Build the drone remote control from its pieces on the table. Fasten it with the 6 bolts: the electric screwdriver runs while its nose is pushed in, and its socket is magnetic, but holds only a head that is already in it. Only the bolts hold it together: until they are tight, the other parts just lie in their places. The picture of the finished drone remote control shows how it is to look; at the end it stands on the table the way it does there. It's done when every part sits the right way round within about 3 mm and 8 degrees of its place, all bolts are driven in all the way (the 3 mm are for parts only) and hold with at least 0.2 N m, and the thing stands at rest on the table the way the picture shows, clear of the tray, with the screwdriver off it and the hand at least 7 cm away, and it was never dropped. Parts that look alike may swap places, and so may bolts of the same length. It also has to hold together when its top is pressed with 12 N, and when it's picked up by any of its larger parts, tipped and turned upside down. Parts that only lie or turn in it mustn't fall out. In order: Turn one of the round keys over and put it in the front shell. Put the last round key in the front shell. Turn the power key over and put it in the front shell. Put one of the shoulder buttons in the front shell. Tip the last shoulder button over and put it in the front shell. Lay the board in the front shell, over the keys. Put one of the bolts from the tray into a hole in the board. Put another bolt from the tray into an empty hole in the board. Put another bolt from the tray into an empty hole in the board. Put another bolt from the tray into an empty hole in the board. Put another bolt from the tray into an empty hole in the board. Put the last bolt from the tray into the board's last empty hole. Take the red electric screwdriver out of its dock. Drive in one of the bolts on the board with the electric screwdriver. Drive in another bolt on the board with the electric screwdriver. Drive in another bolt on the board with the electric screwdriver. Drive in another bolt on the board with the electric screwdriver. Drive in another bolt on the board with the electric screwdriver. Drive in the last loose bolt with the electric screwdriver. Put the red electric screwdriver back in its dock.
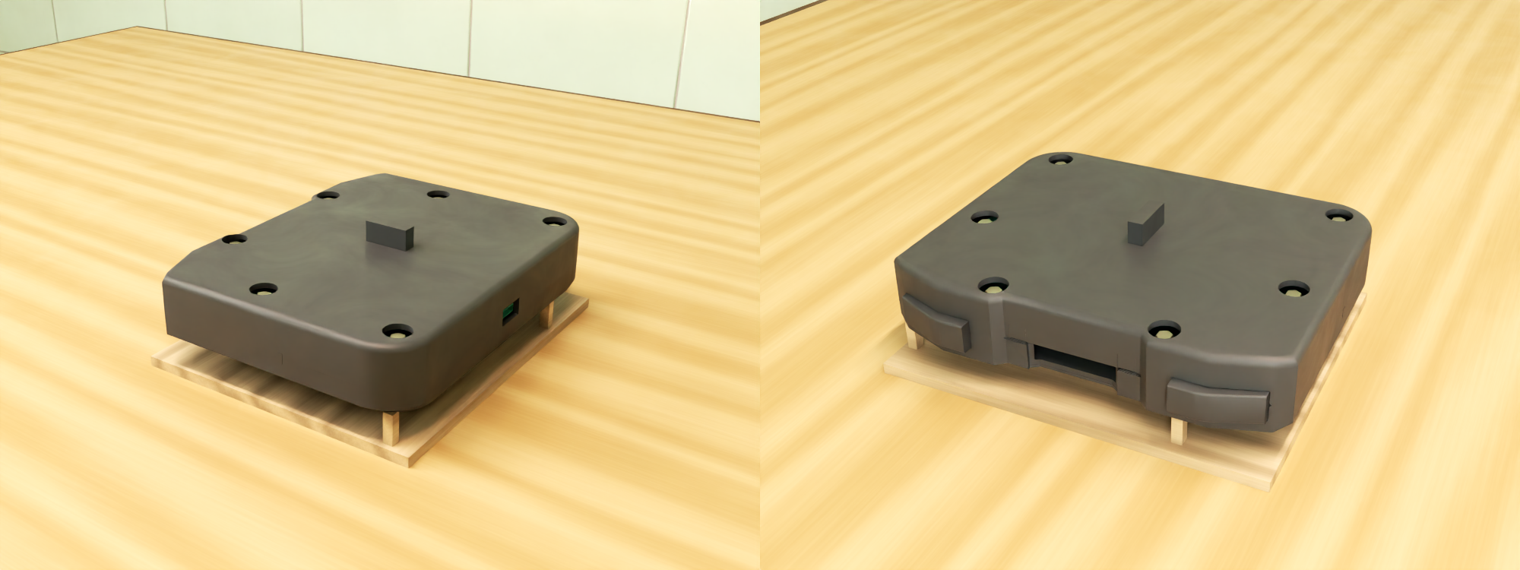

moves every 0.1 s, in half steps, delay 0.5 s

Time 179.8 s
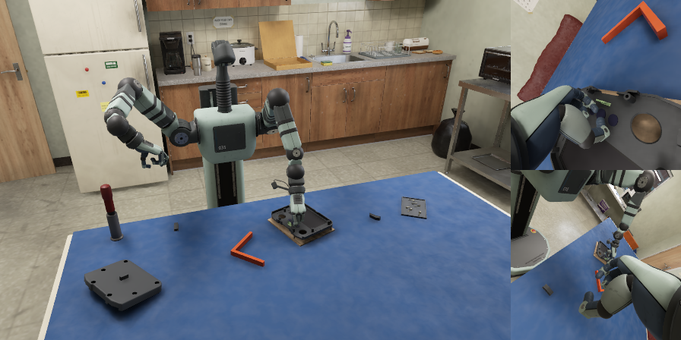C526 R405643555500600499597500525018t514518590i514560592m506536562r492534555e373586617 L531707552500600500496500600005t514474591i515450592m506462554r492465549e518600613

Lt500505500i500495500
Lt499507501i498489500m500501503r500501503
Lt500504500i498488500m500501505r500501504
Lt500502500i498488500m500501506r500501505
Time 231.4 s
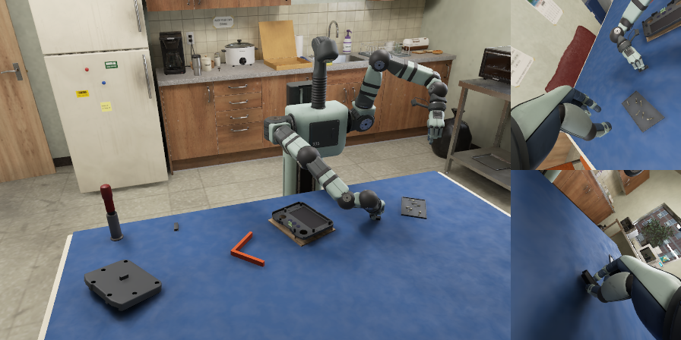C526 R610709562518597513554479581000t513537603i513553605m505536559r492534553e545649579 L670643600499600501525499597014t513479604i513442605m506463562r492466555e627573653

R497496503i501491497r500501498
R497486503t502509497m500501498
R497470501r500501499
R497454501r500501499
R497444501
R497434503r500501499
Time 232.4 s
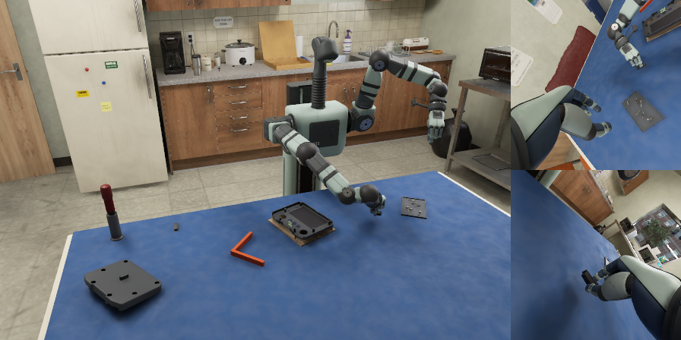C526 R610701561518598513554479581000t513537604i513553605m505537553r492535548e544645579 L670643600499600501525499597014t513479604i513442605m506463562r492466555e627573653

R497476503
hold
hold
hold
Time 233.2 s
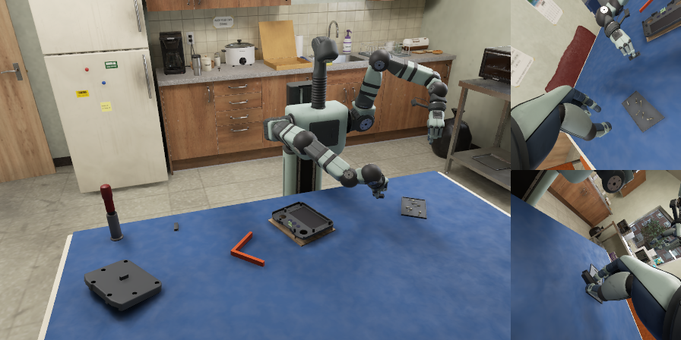C526 R610683561518597513554479581000t513537604i513553605m505537553r492536547e541633579 L670643600499600501525499597014t513479604i513442605m506463562r492466555e627573653

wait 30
R499504504497502503500
R499520502496510511500
R497536501495518517500
R498548499493522521500
R496558499495522523500
R497562497496520520500
R497558497498514512500
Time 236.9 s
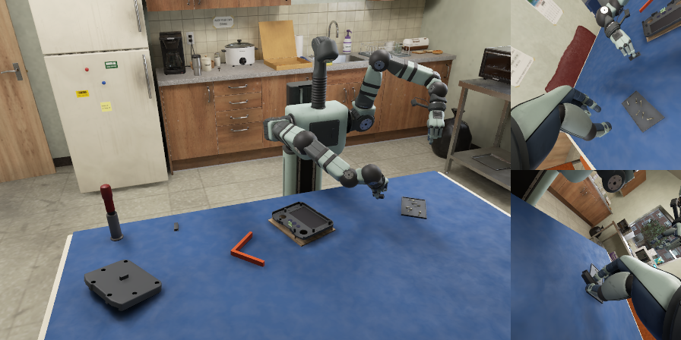C526 R610684561517598513555480581000t513537604i513553605m505537553r492536547e542633579 L670643600499600501525499597014t513479604i513442605m506463562r492466555e627573653

R498544499498506506500
R497526501
R497510503
hold
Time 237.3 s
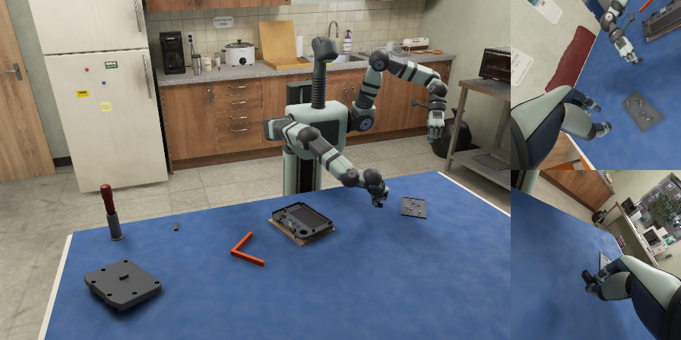C526 R610694561503600508569493572000t513537604i513553605m505537553r492536547e546630581 L670643600499600501525499597014t513479604i513442605m506463562r492466555e627573653

R497498501
hold
hold
hold
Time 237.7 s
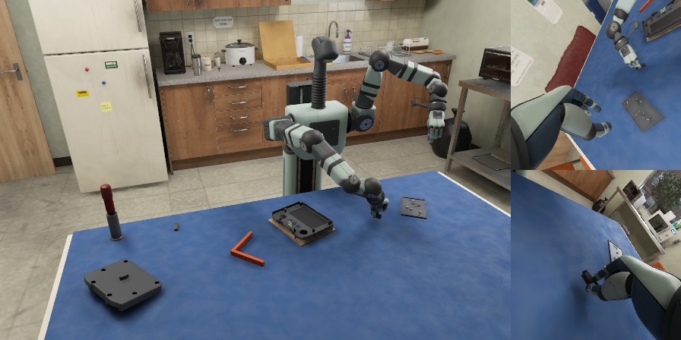C526 R610705560497600506573498568000t513537604i513553605m505537553r492536547e549633582 L670643600499600501525499597014t513479604i513442605m506463562r492466555e627573653

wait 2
R497502503
R497506503
R497510501
R497510501
R497510503
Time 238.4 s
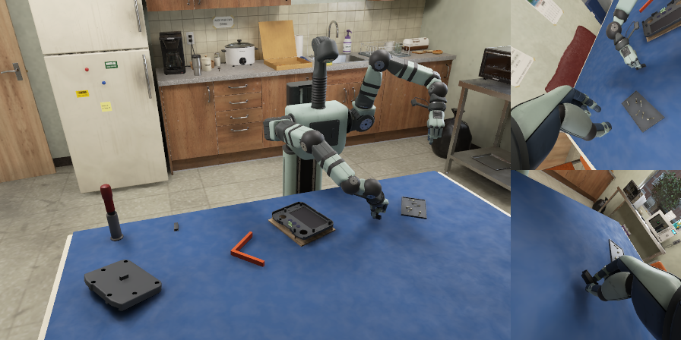C526 R610705560497600506573498568000t513537604i513553605m505537553r492536547e549634582 L670643600499600501525499597014t513479604i513442605m506463562r492466555e627573653

R497510503
R497510501502500501500
R497508501
R497498501
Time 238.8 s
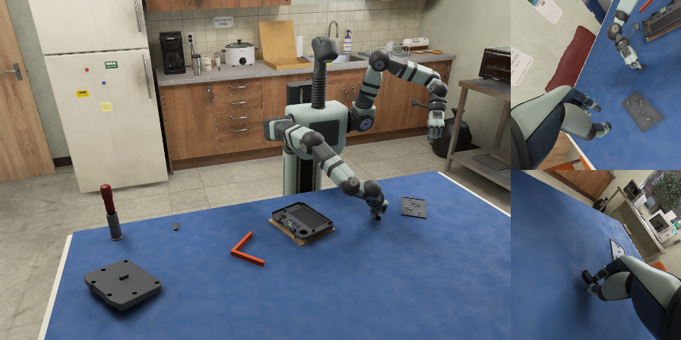C526 R610707560497600506573498568000t513537604i513553605m505537553r492536547e549635582 L670643600499600501525499597014t513479604i513442605m506463562r492466555e627573653

hold
hold
hold
R497498503
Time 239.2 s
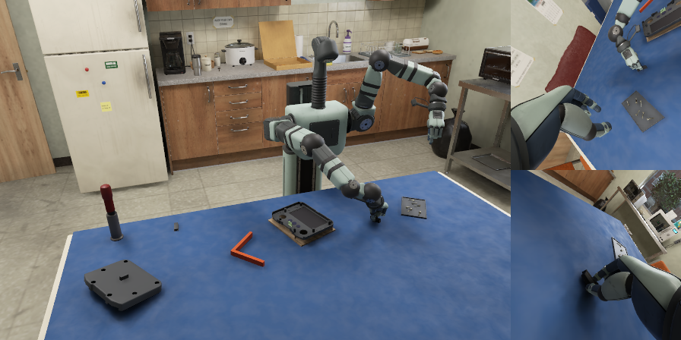C526 R610709560497600507573497568000t513538604i513552605m505537553r492536547e549637581 L670643600499600501525499597014t513479604i513442605m506463562r492466555e627573653

hold
hold
hold
hold
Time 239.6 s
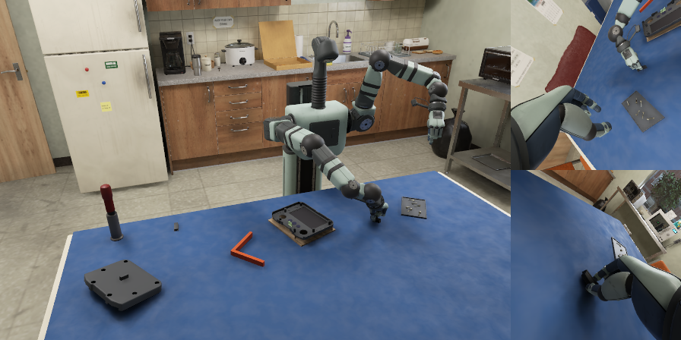C526 R610709560497600507573497568000t513538604i513553605m505537553r492536547e549637581 L671643600499600501525499597014t513479604i513442605m506463562r492466555e627573653

Rt501505498i501495499
Rt500501500i500499500
Rt500499500i500501500
hold
Rt500499500i500501500
Rt500499500i500501500
Rt500496500i500505500
Rt500490500i500508500m500499504r500499503
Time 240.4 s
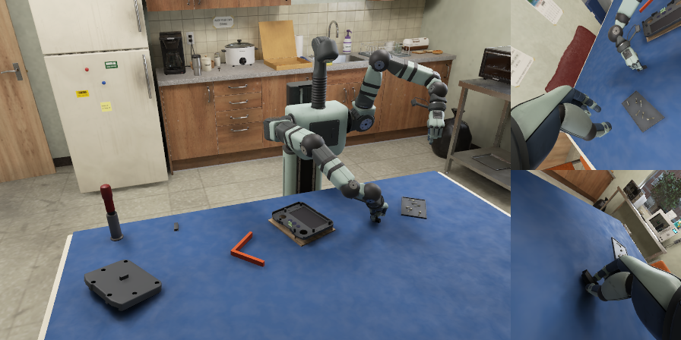C526 R610709560497600507573498568000t513537604i513553605m505537553r492536547e549637581 L670643600499600501525499597014t513479604i513442605m506463562r492466555e627573653

Rt500488500i500508500m500500505r500498505
Ri500503500m500500505r500498507
R497494501t500494500m500500505
R497484501i500498500m500500505
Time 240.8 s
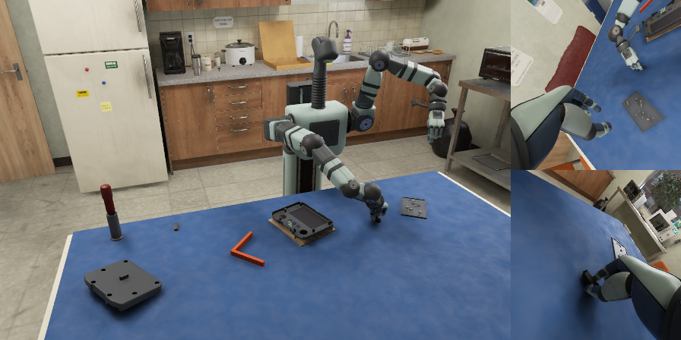C526 R610709560497600507573498568000t512536604i513554605m505537553r492536547e549637581 L670643600499600501525499597014t513479604i513442605m506463562r492466555e627573653

R497474501t501498500i500499500r500500502
R497470501t500498500i499497500
R496468499t500501500i500499500m500500501
R497468501t500506499i500496499m500500499r500500499
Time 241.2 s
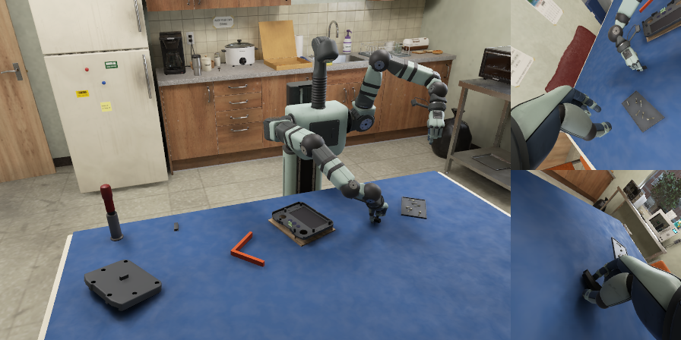C526 R610709560497600507573498568012t512525604i513562605m505537557r492534552e549637581 L670643600499600501525499597014t513479604i513442605m506463562r492466555e627573653

R497470503t501510498i501492499m500500497r500500497
R497476501t501510498i501491499
R497482501i501493499m500500497
Rt499491502i499504501m500499503r500500503
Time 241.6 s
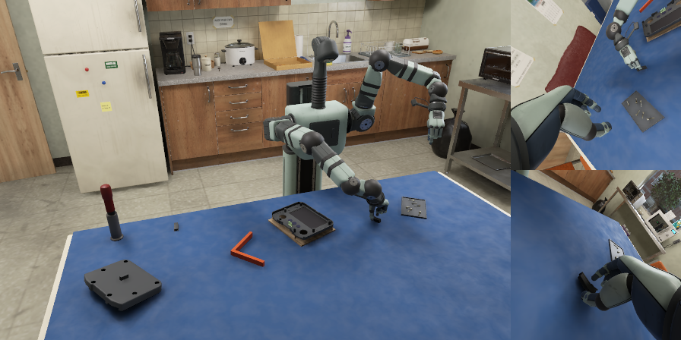C526 R610704559497600507573498568014t513522604i513561605m505537562r492534555e548634581 L670643600499600501525499597014t513479604i513442605m506463562r492466555e627573653

Rm500499503r500500503
hold
Rm500501501
Rm500501501
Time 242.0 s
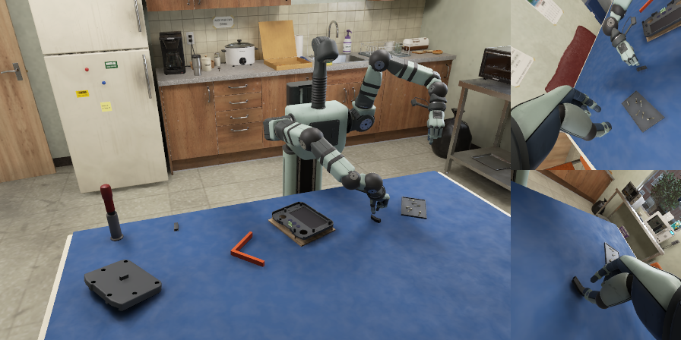C526 R610698559497600507573498568003t513530603i513554604m505537559r492534553e547631582 L670643600499600501525499597014t513479604i513442605m506463562r492466555e627573653

hold
hold
hold
hold
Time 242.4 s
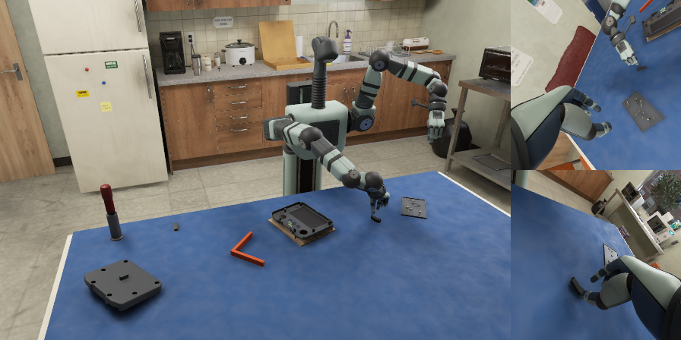C526 R610697559497600507573498568011t512523604i513557605m505536561r492534555e547630582 L670643600499600501525499597014t513479604i513442605m506463562r492466555e627573653

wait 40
R496498501501500492500
R494498498501498484500
R491498495501498477500
R489498494502498473500
R489500494503496478500
R490502497503496484500
R494502500501498490500
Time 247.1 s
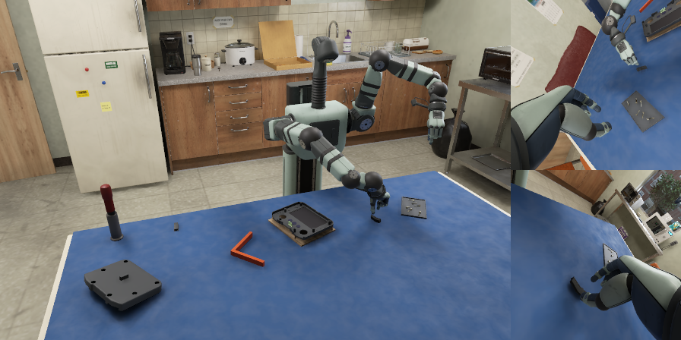C526 R610697559499600507573496568014t512521605i513558605m505537562r492534555e547630581 L671643600499600501525499597014t513479604i513442605m506463562r492466555e627573653

hold
hold
hold
hold
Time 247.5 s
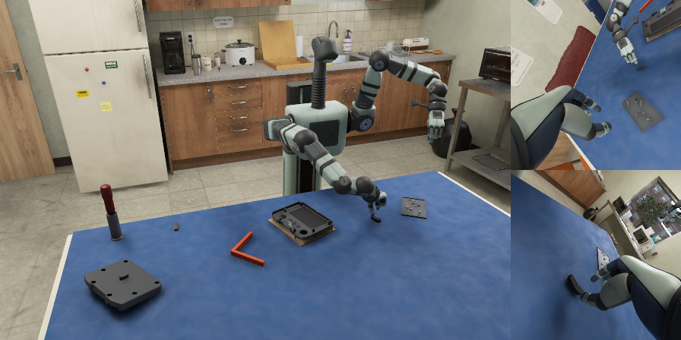C526 R609697558516598509570482569014t512521605i513558605m505537562r492534555e541633579 L670643600499600501525499597014t513479604i513442605m506463562r492466555e627573653

hold
hold
hold
hold
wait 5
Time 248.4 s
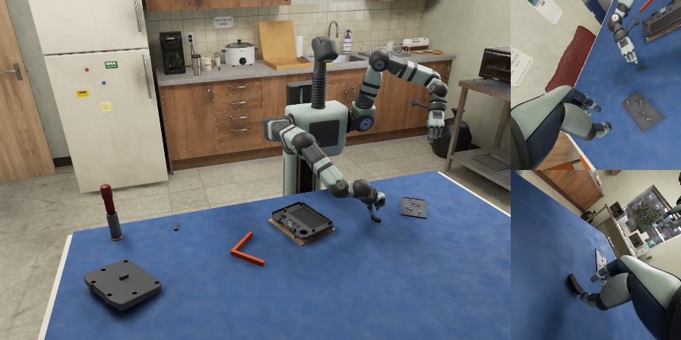C526 R608698557520597510568479570014t512521605i513558605m505537562r492534555e540634578 L670643600499600501525499597014t513479604i513442605m506463562r492466555e627573653

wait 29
R497500501
R497512503500504500500
R496526505500508500500
R498530506500508500500
R500528506500506500500
R500524506
R501518504
R501514503
R501514504
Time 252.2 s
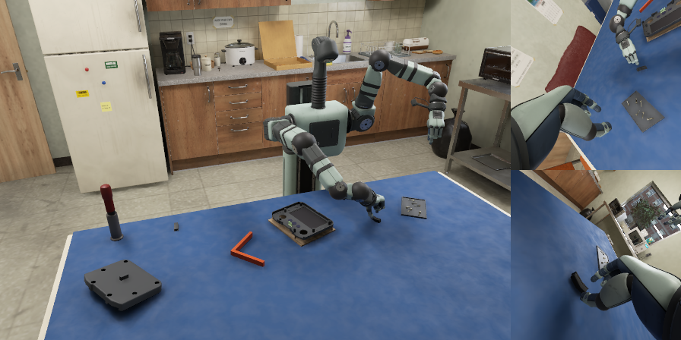C526 R608701557521597509571479567014t512521605i513558605m505537562r492534555e540634578 L670643600499600501525499597014t513479604i513442605m506463562r492466555e627573653

R501510504i500499500
hold
R498502499
hold
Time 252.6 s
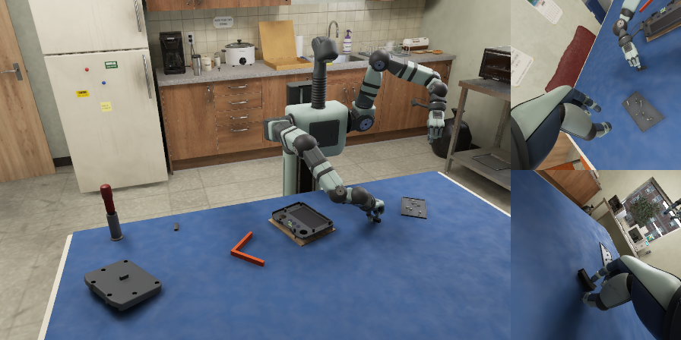C526 R609707558521597509572479566014t512521605i513558605m505537562r492534555e541636578 L670643600499600501525499597014t513479604i513442605m506463562r492466555e627573653

hold
hold
hold
Rt500503500i500497500
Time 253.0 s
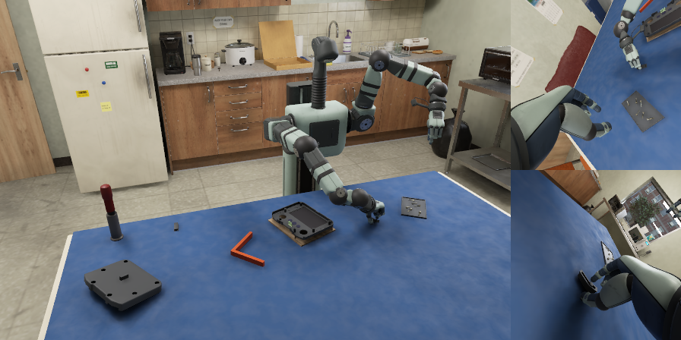C526 R609708558521597509572479566013t513521605i513558605m505537562r492534555e542638578 L670643600499600501525499597014t513479604i513442605m506463562r492466555e627573653

Rt500505500i500496500
Ri500495500
Rt500504500i500495500
R499498504t500504500i501495500
Rt500501500i500498500
Rt500505498i501495498m500500499r500500499
Rt500509497i501491497m500500497r500500498
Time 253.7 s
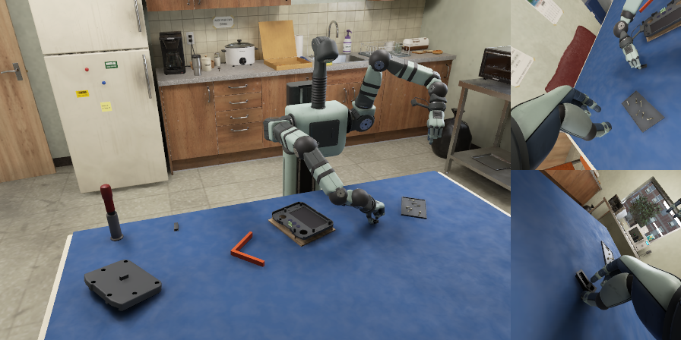C526 R609708558521597509572479566010t513523604i513556605m505537562r492534555e542638578 L670643600499600501525499597014t513479604i513442605m506463562r492466555e627573653

Rt501511496i502489496
Rm500500497r500500497
Rm500500497
Rt501504499i500496499r500500498
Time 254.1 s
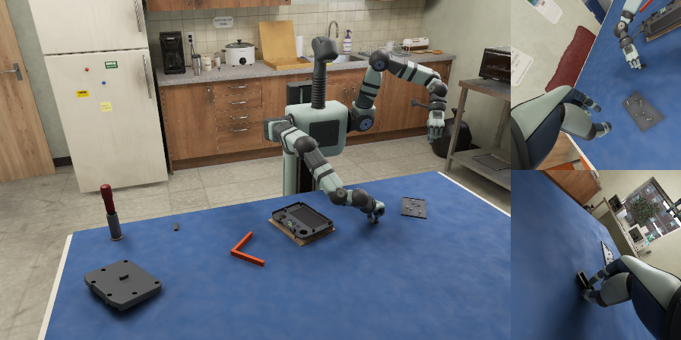C526 R609708558521597509572479566006t513526605i513553606m505537562r492534555e542638578 L670643600499600501525499597014t513479604i513442605m506463562r492466555e627573653

Rm500500497r500500498
Rr500501498
hold
R497498503
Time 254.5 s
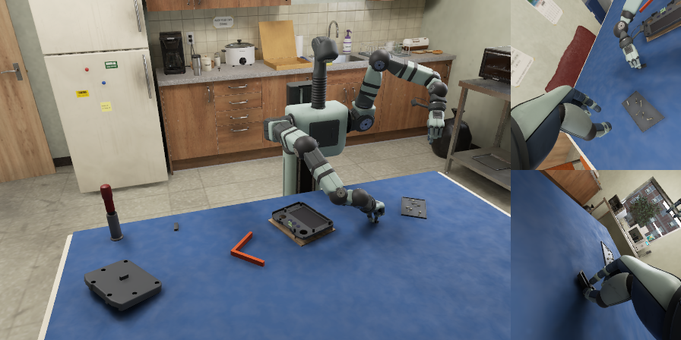C526 R609708558521597509572479566001t513530603i514550604m505537559r492534553e542638578 L670643600499600501525499597014t513479604i513442605m506463562r492466555e627573653

R497484503
R497464503
R499440504t501505499i501495499
R498422506t501506499i501494498r500501499
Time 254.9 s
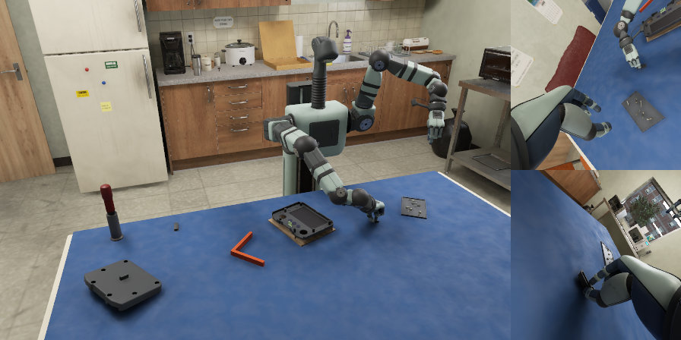C526 R609708558521597509572479566001t513530603i513550605m505537556r492534551e542638578 L670643600499600501525499597014t513479604i513442605m506463562r492466555e627573653

R497418503t501507498i501493497m500500499
R496428501t501508498i501491497m500501498r500501498
R497448501502500501500t501509497
R499466502
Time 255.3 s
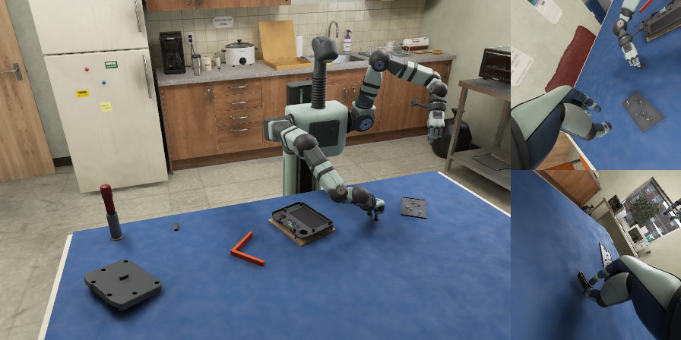C526 R609705558521597509572479566001t513530603i513549605m505537556r492535550e541635578 L670643600499600501525499597014t513479604i513442605m506463562r492466555e627573653

R497484501i502490497m500500499r500500499
Rt501508498m500500499
hold
hold
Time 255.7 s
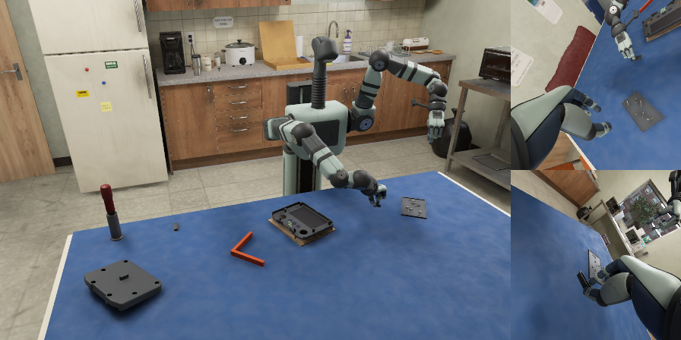C526 R609688559521597508572479566000t513530604i513549604m505537555r492536549e539624580 L670643600499600501525499597014t513479604i513442605m506463562r492466555e627573653

Rt501508497
hold
hold
hold
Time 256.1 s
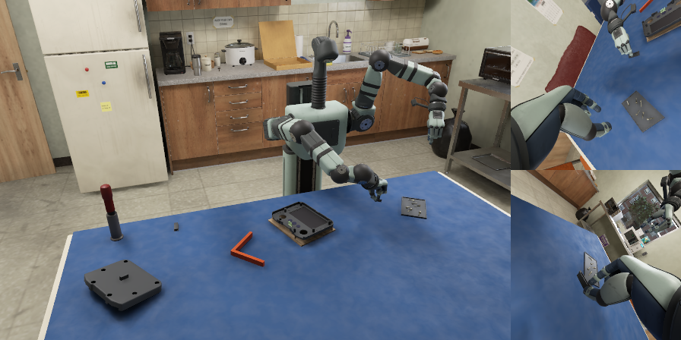C526 R609684558520597509572479566000t513531603i514549605m505538553r492536547e538623580 L670643600499600501525499597014t513479604i513442605m506463562r492466555e627573653

hold
hold
hold
hold
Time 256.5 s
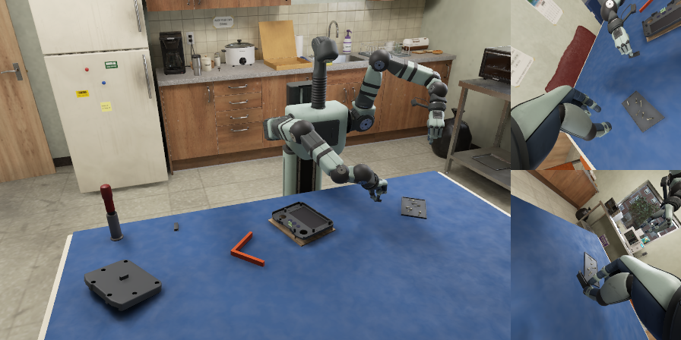C526 R609684558520597509572479566000t513531604i514549605m505538553r492536547e538623580 L670643600499600501525499597014t513479604i513442605m506463562r492466555e627573653

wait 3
Rt502508497
hold
Rt502507498
hold
hold
Rt499508497i501492497
Rt499506498
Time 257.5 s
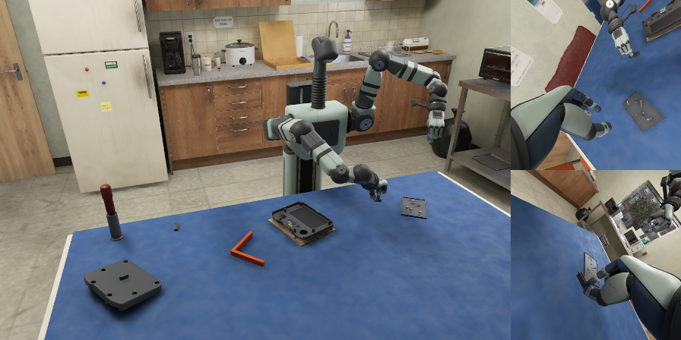C526 R609684558520597509572479566000t513531604i514549605m505538553r492536547e538623580 L670643600499600501525499597014t513479604i513442605m506463562r492466555e627573653

hold
hold
hold
R491498503500502500500
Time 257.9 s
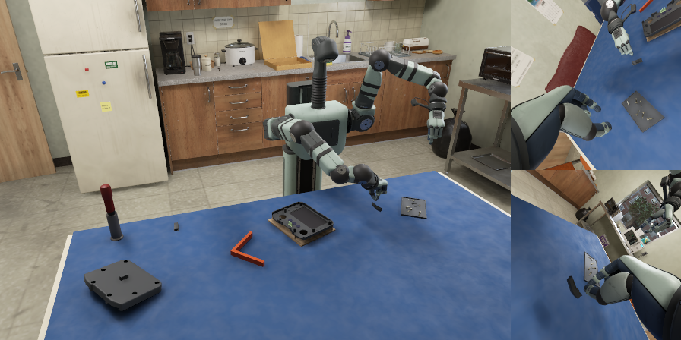C526 R609684558520597509572479566000t515534603i515543603m505538553r492536547e538623580 L670643600499600501525499597014t513479604i513442605m506463562r492466555e627573653

R497498501500500500500
hold
R501500503
hold
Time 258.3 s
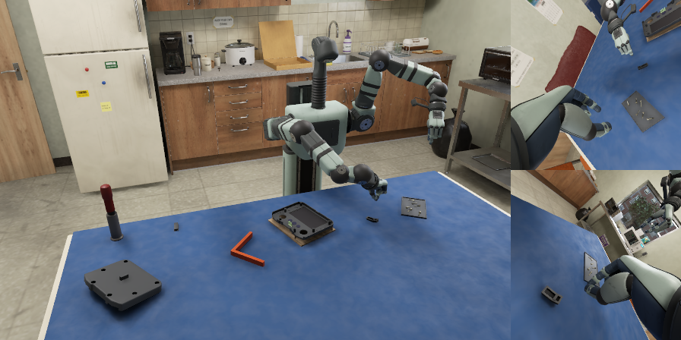C526 R609684558520597509572479566000t514535603i515544603m505538553r492536547e538623580 L670643600499600501525499597014t513479604i513442605m506463562r492466555e627573653

hold
hold
hold
hold
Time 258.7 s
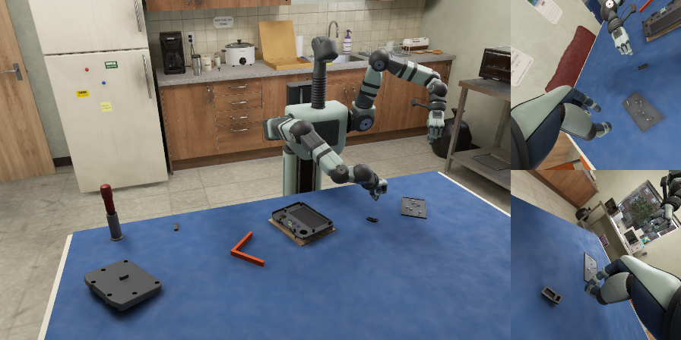C526 R609684558520597509572479566000t514535603i515544603m505538553r492536547e538623580 L670643600499600501525499597014t513479604i513442605m506463562r492466555e627573653

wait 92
R497500503502502501500t499504499i500496499
R496500501504510506500t499494501i499506501m500499502r500499502
R496502501510520509500t499479502i498521502m500497505r500499504
R496504501513526511500t499471502i498528502m500499508r500500506
R496506499515528513500i499524501r500500506
R494506498517530512500m500501505r500499504
R492508498518530510500r500499503
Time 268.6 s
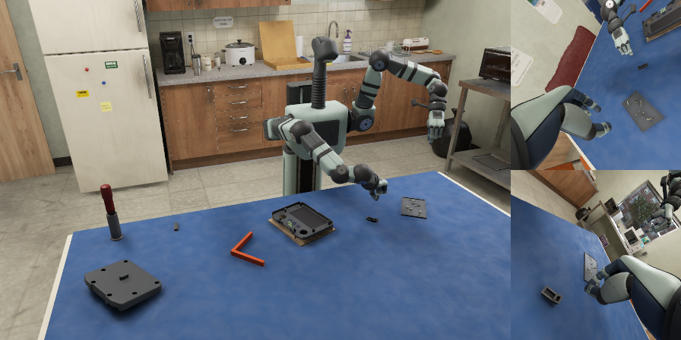C526 R609684559520597510573478565000t514535603i514544604m505538553r492536547e538623580 L670643600499600501525499597014t513479604i513442605m506463562r492466555e627573653

R492508498518530510500
R494508498518530510500
R494508498518530508500
R492508498519530506500
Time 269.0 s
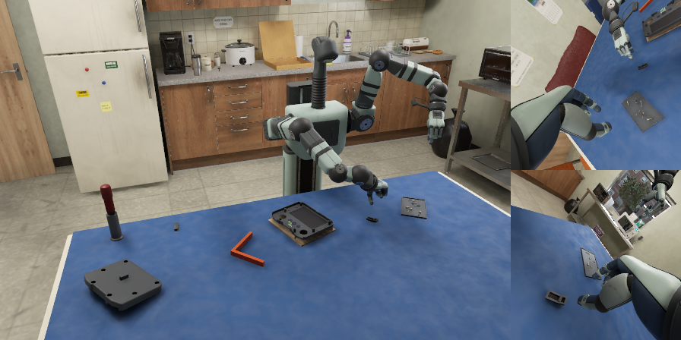C526 R609685558514598516585480549029t513511605i512569606m505536560r492535553e538620581 L670643600499600501525499597014t513479604i513442605m506463562r492466555e627573653

R492508498520528504500
R490508497522530503500
R490510499520530502500
R492510499520530502500
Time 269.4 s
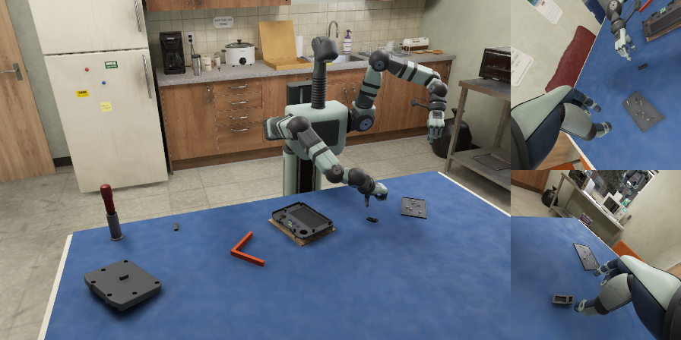C526 R608687558511596527595482525037t512505605i513573606m505537562r492534556e535619580 L670643600499600501525499597014t513479604i513442605m506463562r492466555e627573653

R492510499521528500500
R490510499521530498500
R490510497520530496500
R489512496520530496500
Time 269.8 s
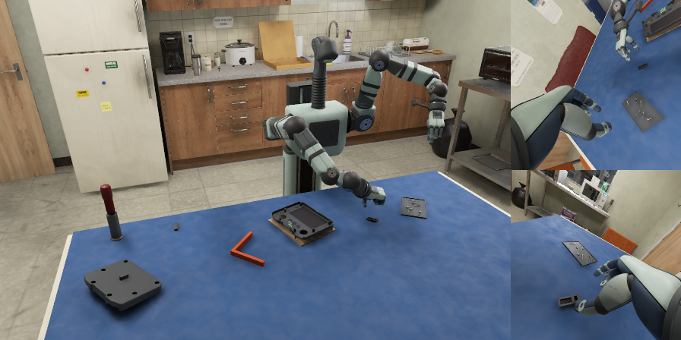C526 R606689557515591539599484500037t512505605i513573606m505537562r492534556e531619579 L670643600499600501525499597014t513479604i513442605m506463562r492466555e627573653

R489514501520530496500
R489514501519530493500
R487516500520530492500
R487518500520528492500
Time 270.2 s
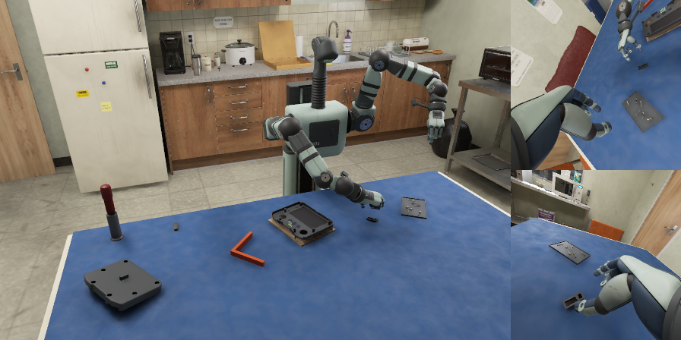C526 R605691557525584549596486475037t512505605i513573606m505537562r492534556e527619578 L670643600499600501525499597014t513479604i513442605m506463562r492466555e627573653

R488522498518528491500
R488528498514524490500
R492528499508514494500
R496522501
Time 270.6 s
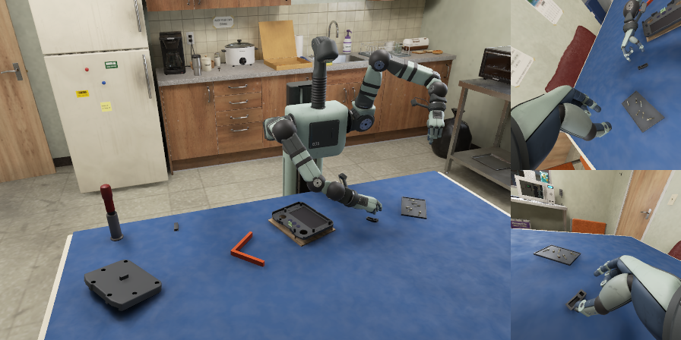C526 R604694556540575553587488452037t512505605i513573606m505537562r492534556e521621577 L670643600499600501525499597014t513479604i513442605m506463562r492466555e627573653

R497512501500502500500
hold
hold
hold
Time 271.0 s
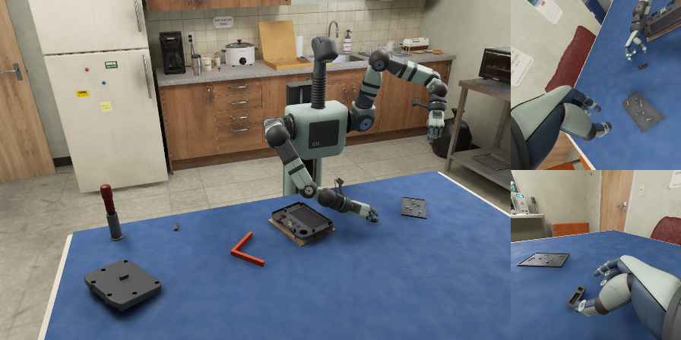C526 R601699555556564553574490434037t512505605i513573606m505537562r492534556e515626576 L670643600499600501525499597014t513479604i513442605m506463562r492466555e627573653

hold
hold
hold
hold
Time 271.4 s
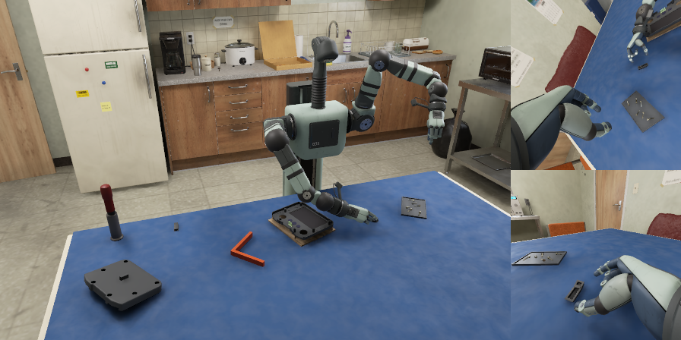C526 R601703555557563552572491432037t512505605i513573606m505537562r492534556e515629575 L670643600499600501525499597014t513479604i513442605m506463562r492466555e627573653

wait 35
R501500503
R506502506
R508502509
R508504509
R508504509
R508502509
R506502508
R506504508
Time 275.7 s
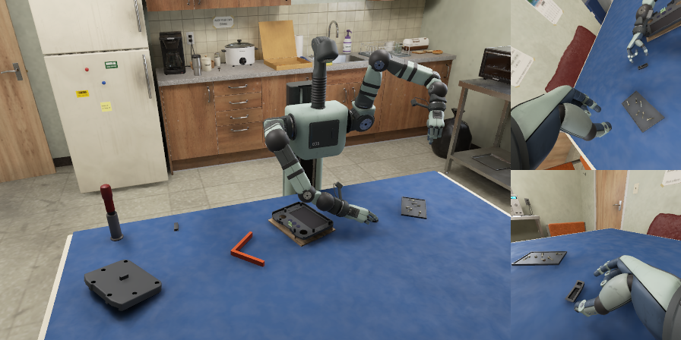C526 R602703556557563552572491432037t512505605i513573606m505537562r492534556e515629575 L670643600500600501525499597014t513479604i513442605m506463562r492466555e627573653

R506506508499498497500
R506506508
R506504506500500500500
R508504507
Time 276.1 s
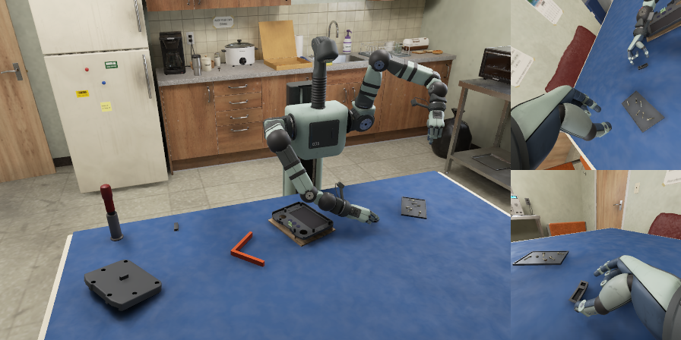C526 R604704557557563552572491432037t512505605i513573606m505537562r492534556e516629575 L670643600500600501525499597014t513479604i513442605m506463562r492466555e627573653

R508504509
R506504508
R506504508
R506504508
